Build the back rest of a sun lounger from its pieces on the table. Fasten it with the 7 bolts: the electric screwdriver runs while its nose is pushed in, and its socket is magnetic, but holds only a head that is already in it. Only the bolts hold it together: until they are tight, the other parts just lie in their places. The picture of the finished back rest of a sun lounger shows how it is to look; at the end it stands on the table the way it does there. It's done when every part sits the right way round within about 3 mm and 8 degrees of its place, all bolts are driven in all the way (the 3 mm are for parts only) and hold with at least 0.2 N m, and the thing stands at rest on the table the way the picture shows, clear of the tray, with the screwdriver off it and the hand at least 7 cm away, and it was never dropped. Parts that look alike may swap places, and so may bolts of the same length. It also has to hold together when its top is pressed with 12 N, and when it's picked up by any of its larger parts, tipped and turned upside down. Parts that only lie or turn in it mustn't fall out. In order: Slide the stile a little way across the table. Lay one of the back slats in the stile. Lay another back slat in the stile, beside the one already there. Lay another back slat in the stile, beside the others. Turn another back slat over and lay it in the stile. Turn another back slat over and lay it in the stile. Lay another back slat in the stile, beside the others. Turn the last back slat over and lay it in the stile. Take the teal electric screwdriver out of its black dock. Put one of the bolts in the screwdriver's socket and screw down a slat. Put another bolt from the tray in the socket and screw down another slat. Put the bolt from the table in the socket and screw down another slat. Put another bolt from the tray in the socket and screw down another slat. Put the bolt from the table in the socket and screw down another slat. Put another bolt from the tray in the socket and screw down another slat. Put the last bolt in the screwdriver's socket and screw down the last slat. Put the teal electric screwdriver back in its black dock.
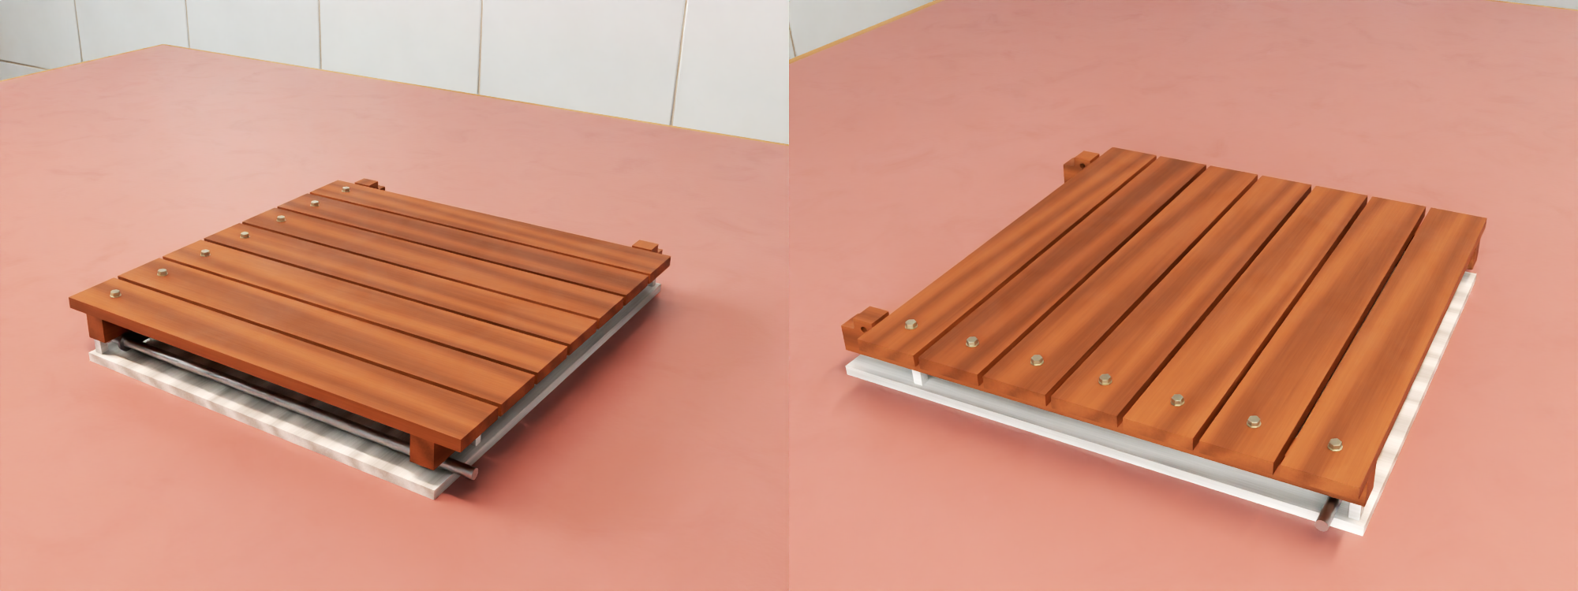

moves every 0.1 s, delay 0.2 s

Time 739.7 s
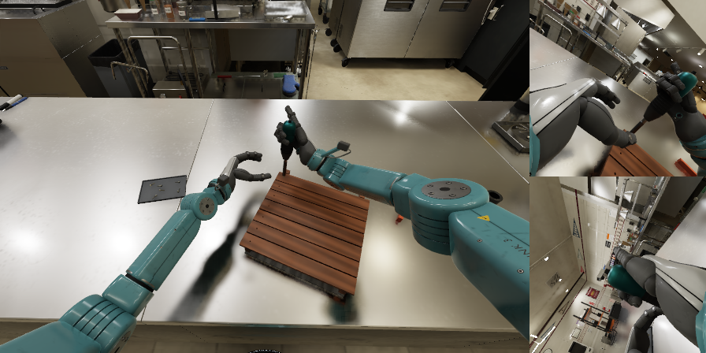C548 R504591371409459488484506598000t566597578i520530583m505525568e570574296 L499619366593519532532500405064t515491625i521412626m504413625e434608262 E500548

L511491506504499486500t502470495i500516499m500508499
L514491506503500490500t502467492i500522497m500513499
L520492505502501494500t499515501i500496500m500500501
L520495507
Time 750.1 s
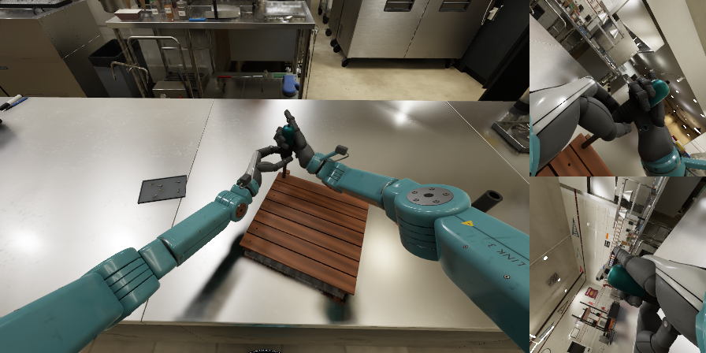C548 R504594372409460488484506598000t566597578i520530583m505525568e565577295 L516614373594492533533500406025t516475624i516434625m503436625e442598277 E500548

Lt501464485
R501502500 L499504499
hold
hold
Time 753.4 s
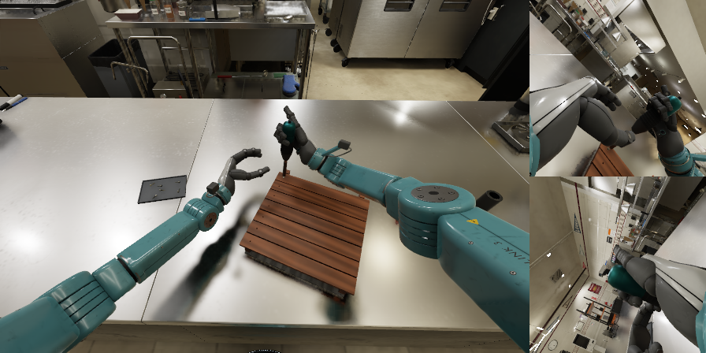C548 R504591371410459483479506597000t566597578i520530583m505525568e565576295 L498614366594493533533500406057t515489624i521417625m504418625e425602269 E500548

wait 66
Lt500500501i500499501m500501499
Lt500506501i498492501m500514494
Lt500514501i496485500m501532477
Lt500519499i495483499m502535459
Lt500516498i496486498m502521459
hold
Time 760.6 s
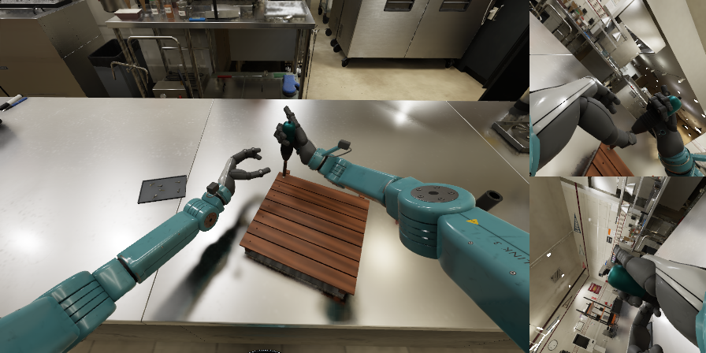C548 R504591371410459483478506597000t566597578i520530583m505525568e566576295 L498614366594493533533500406059t515496625i519409626m504435617e425602269 E500548

Li499497499
Lm500500497
hold
hold
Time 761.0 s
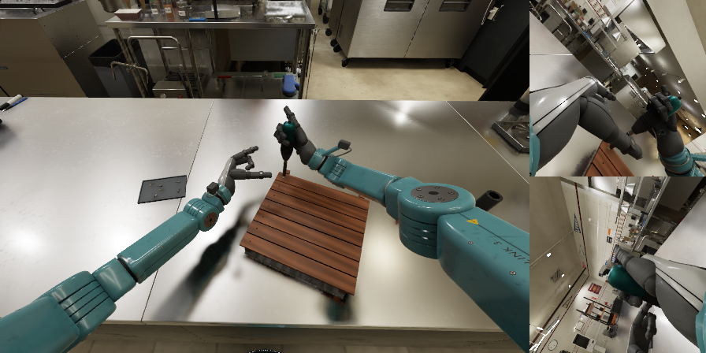C548 R504591371410459483478506597000t566597578i520530583m505525568e566576295 L498614366594493533533500406071t515512623i515395624m506456576e425602269 E500548

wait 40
R499499500 Lt500499500i500501500
R499497500 L497501500500500501500t500494501i500507502
R500495500 L492502500500501504500t500488501i500511501
R501491499500501499500 L484503500499502507500t500487500i500515498
R503487498500502499500 L477504501498502510500t500488495i500512494
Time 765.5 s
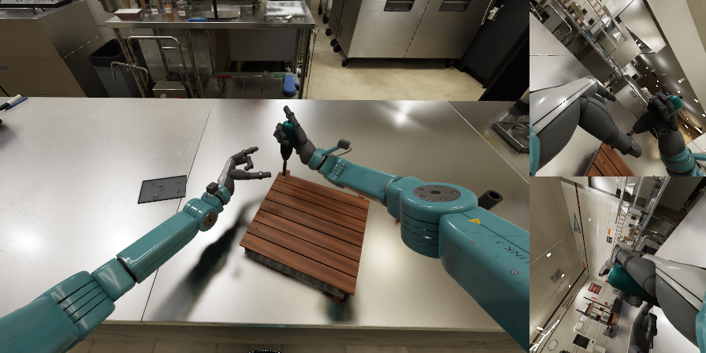C548 R504591371410459483478506597000t566597578i520530583m505525568e566576295 L497615366594494533533500406065t515508624i515399625m506456575e424602269 E500548

R509483493500504499500e540486499 L471505501498503514500t500488489i500511487
R516481487501508499500 L466506501498503516500t501488484i501511485
R523480481501512499500 L463508502498504518500t501490487i501510489
R528479476500514499500 L462509502497504518500t501489492i501510495
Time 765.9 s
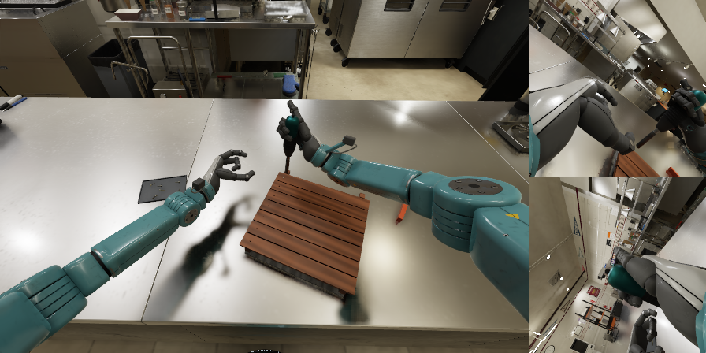C548 R506585369409460487483507598000t566597578i520530583m505525568e577572295 L486618367595511529529503404038t515490617i515418615m506456575e415598270 E500548

R532479472500516499500 L462508503497504518500t501490497i501510499
R534479468501517499500e549508459 L464508503497504518500t501489499i501512500
R534478468501517499500 L463508503497504518500i502512500
R533478471501517499500 L462509502497504518500i501505500
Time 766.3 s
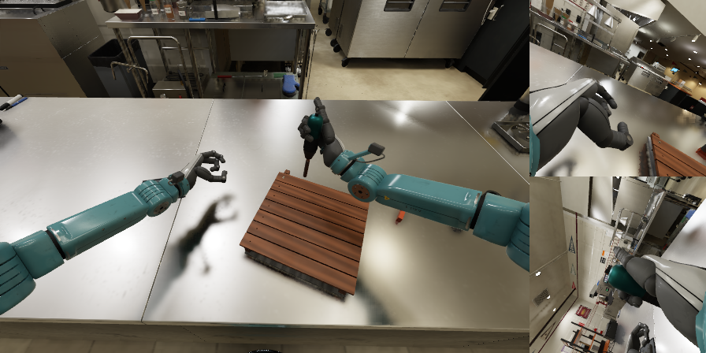C548 R519577360409460509507507600000t566597578i520530583m505525568e602572284 L470622368590536523523506403018t517477606i517432608m506456575e400585274 E500548

R533477472501517499500e529495466 L461509502497504518500t500496500i500504500
R534477470501518499500 L462510501497504519500t500494500
R531480473501517500500 L463511501497504519500t500501499i501504498m500500499
R525483478501514500500 L463511502497504519500t501494496i502511495m500500497
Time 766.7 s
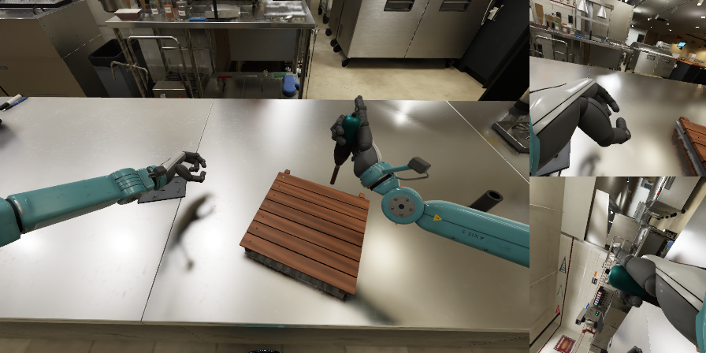C548 R534568349413462532532506595000t566597578i520530583m505525567e618573267 L454627368579559517516507401006t517469606i518440608m506456575e392569279 E500548

R518487485501510500500 L464511503497504519500t501487493i503516491m500500497
R512492490501507500500 L466510504497503518500t502484492i503515491m500500497
R507495494501504500500 L466511503496503518500t499506504i498492505m500501500
L463512502496504519500t499503502i498492504m500500502
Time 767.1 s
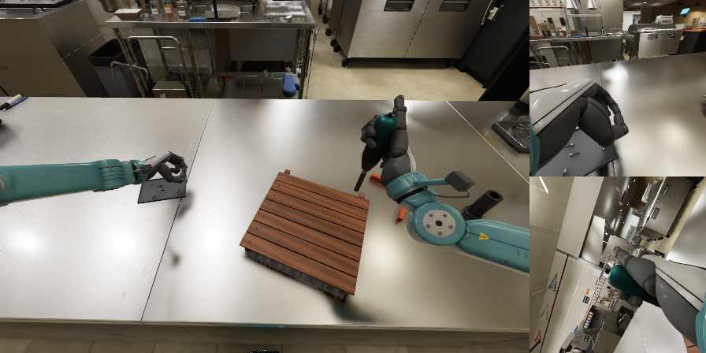C548 R545561341420462547549505587000t566597578i520530583m505525567e625568257 L438632369561579510508507401000t518462603i520450604m506456572e392555285 E500548

L462512502497504519500
L463511503497504519500t500500501m500500502
L468509502497503517500
L473507502498503515500
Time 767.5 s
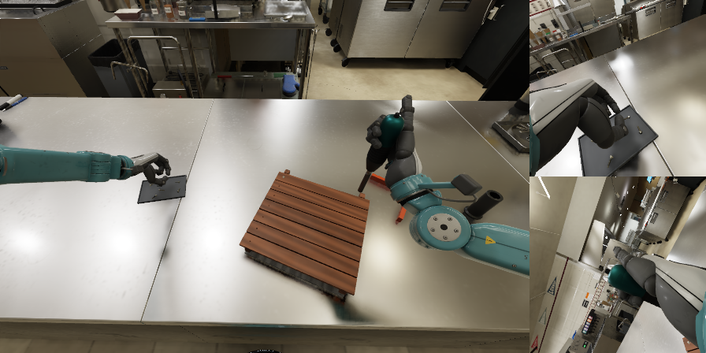C548 R546561340422461549551505586000t566597578i520530583m505525567e626567256 L421637370538592504502503400000t517464605i518443608m506456573e397547290 E500548

L479507500499502511500
L486505500499501507500
L492503500499501504500
hold
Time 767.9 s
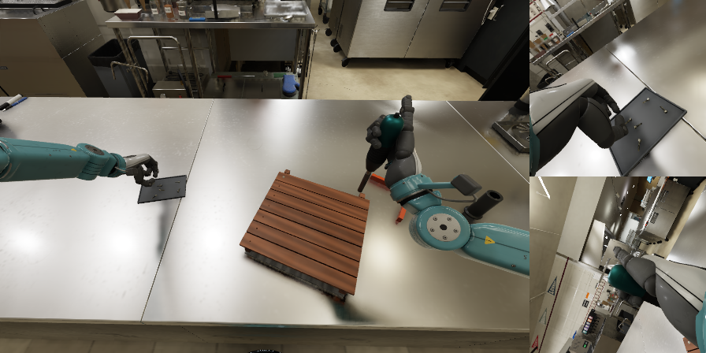C548 R546561340422461549551505586000t566597578i520530583m505525567e626567256 L410640370520598500497501400000t517464606i518442608m506457574e399547292 E500548

hold
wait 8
R500500500499500499500
hold
hold
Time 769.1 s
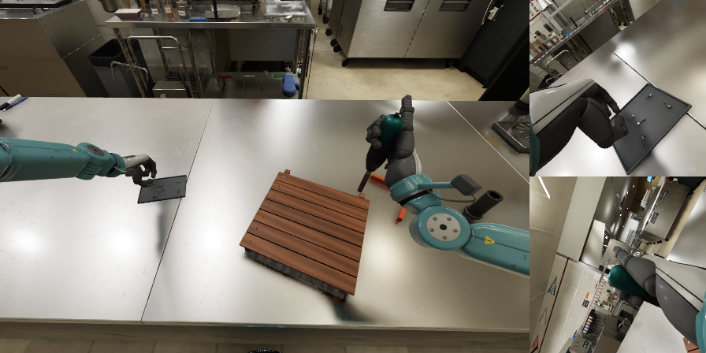C548 R546561340422461549551505586000t566597578i520530583m505525567e626567256 L408641370518598499497500400000t517464606i518442608m506457574e400548292 E500548

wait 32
L502503499
L504506499500499500500
L506511499
L506513499
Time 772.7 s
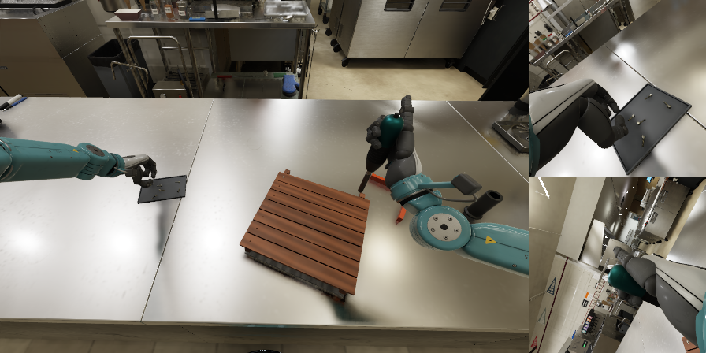C548 R546561340422462549551505586000t566597578i520530583m505525567e626567256 L409641370518598499497500400000t517464606i518442608m506457574e400548292 E500548

L504512499
L502509499500499501500
L501506499
L500503499500500500500
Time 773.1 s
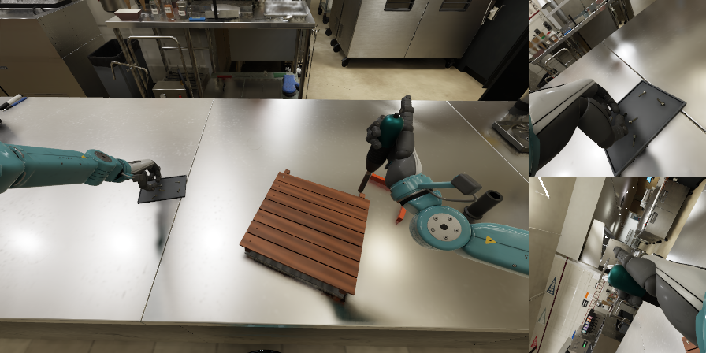C548 R546561340422462549551505586000t566597578i520530583m505525567e626567256 L411646370518598499498500400000t517464606i518442608m506457574e401552292 E500548

hold
hold
L500500500
R500499500
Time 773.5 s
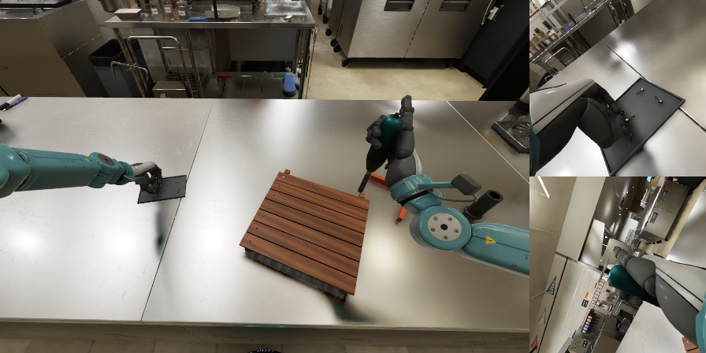C548 R546561340422462549551505586000t566597578i520530583m505525567e626567256 L411648370517598499498500400000t517464606i518442608m506457574e402553293 E500548

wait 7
L500501500
L500502500
hold
L500501500
L500501500
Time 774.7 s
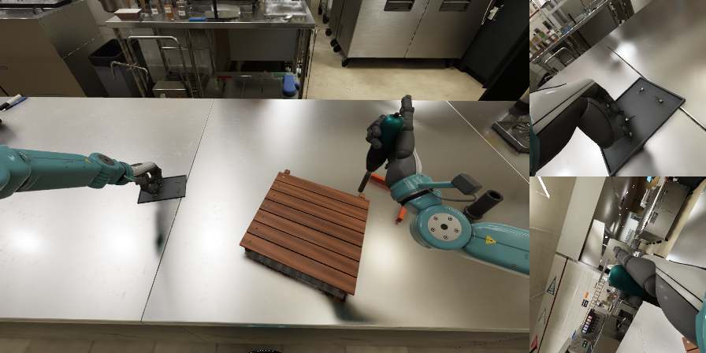C548 R546561340422462549551505586000t566597578i520530583m505525567e626567256 L411648370517598499498500400000t517464606i518442608m506457574e402554293 E500548

L500502500
hold
L499501500
L499501501
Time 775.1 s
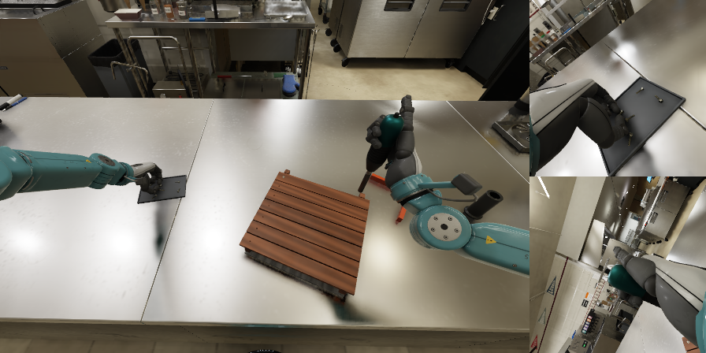C548 R546561340422462549551505586000t566597578i520530583m505525567e626567256 L411649370517598499498500400000t517464606i518442608m506457574e402554293 E500548

L500502501
L500502500
Lt500500501
Li500499501
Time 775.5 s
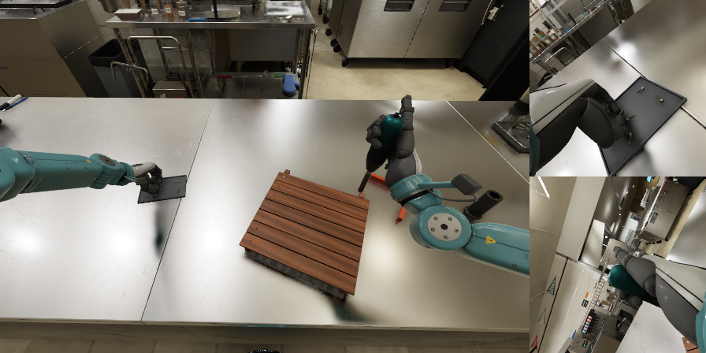C548 R546561340422462549551505586000t566597578i520530583m505525567e626567256 L411649370517598499498500400000t518464606i518442607m506457574e403555293 E500548

L500503500
hold
L500502499i500501500
Lt500497499i500503499m500500499
L500503499t501494497i501506497m500500497
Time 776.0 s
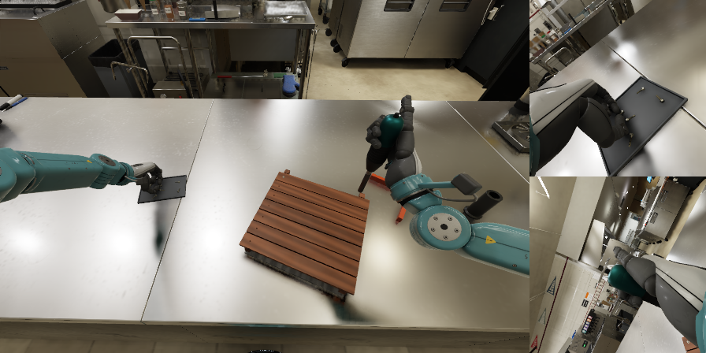C548 R546561340422462549551505586000t566597578i520530583m505525567e626567256 L411649370517598500498500400000t518464606i519443608m506457574e403555293 E500548

Lt501493497i501506497
Li501505498m500500497
Lt500495498m500500497
L501502500i501505498m500500497
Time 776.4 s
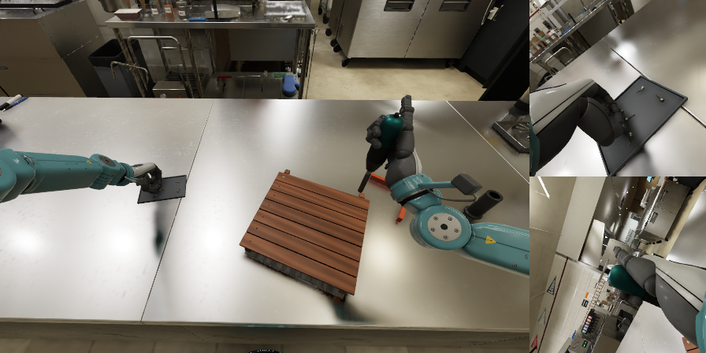C548 R546561340422462549551505586000t566597578i520530583m505525567e626567256 L411650370517598500498500400000t518460604i519446606m506457571e403555293 E500548

Lm500500497
L501503500m500500497
Lt500494498i501505498m500500497
Lm500500497
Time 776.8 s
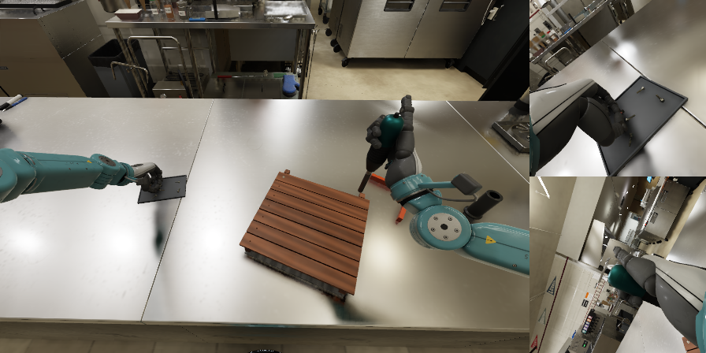C548 R546561340422462549551505586000t566597578i520530583m505525567e626567256 L411650370517598500498500400000t518460605i519447606m507457567e403556293 E500548

hold
Lm500499498
hold
L501503499m500499499
hold
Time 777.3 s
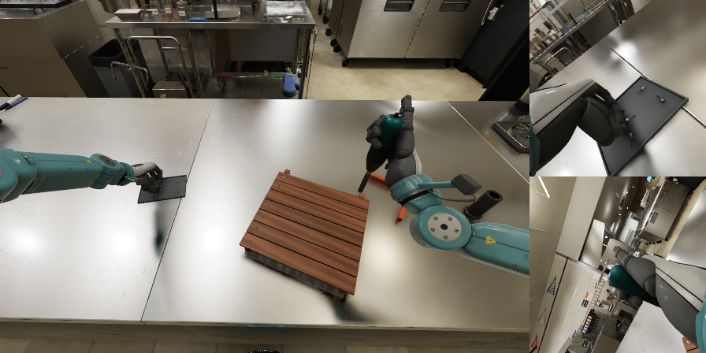C548 R546561340422462549551505586000t566597578i520530583m505525567e626567256 L411649371517598500498500400000t518460605i520447607m507456563e403556293 E500548

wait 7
Le503499502
hold
hold
hold
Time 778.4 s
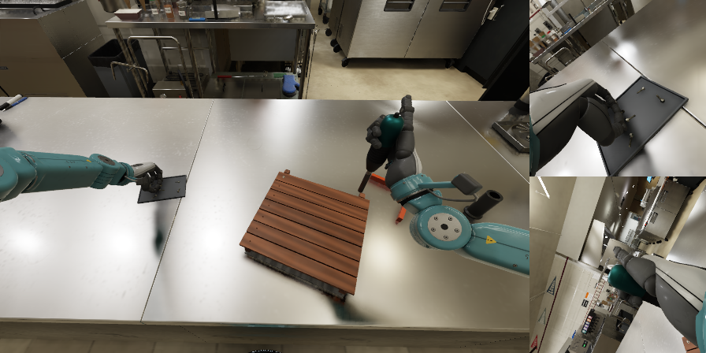C548 R546561340422462549551505586000t566597578i520530583m505525567e626567256 L411649370517598500498500400000t518460605i520447607m507455563e403555293 E500548

L501502499
L501501499
L501498499500500500500i500506497
L501495499i501507497
L500489499t501494497
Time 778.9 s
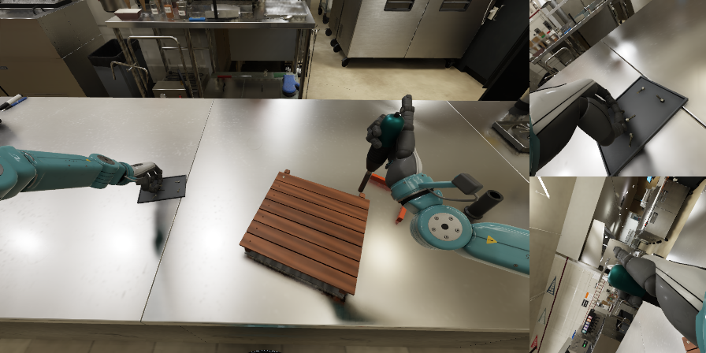C548 R546560340422462549551505586000t566597578i520530583m505525567e626567256 L411649370517599500498500400000t518459605i520446607m507455563e403554293 E500548

L501484499500500499500i501507496
R497499499 L502481497500500496500t501493496
R493499499500499500500 L505481494500500493500
R486498499500498500500 L509483490499500489500
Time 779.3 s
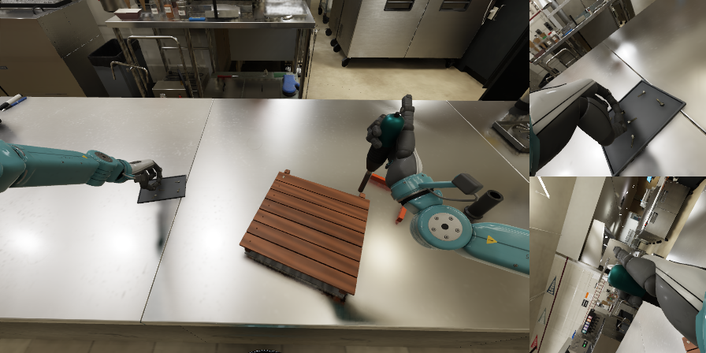C548 R546560340422462549551505586000t566597578i520530583m505525567e626567256 L411646370517598500498500400000t518460606i520447608m507455563e401550293 E500548

R479497499500496499500 L512487487499500486500
R470495499499494499500e489506516 L514490485500500483500
R461494498499493500500 L516492484500500481500
R456494497499492500500 L516492484500500481500
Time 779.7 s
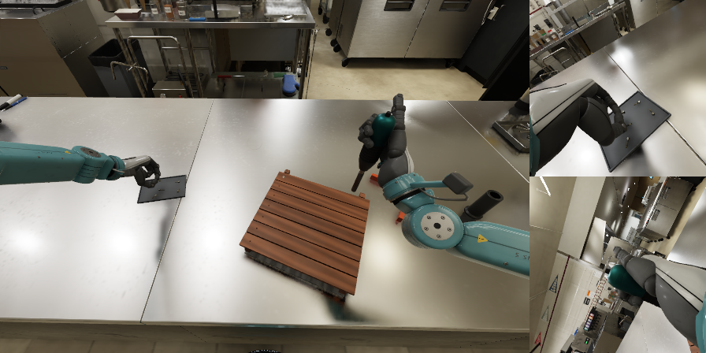C548 R542560339421461547549505587000t566597578i520530583m505525567e624569259 L414638367529596499498500400000t518460606i519447608m507455563e394546289 E500548

R455494497500492499500 L516493484500500481500e483518479
R455493496500492499500 L517493484500500480500
R455494495499492499500 L517493483500499480500
R456494496499492499500 L518494483500499481500
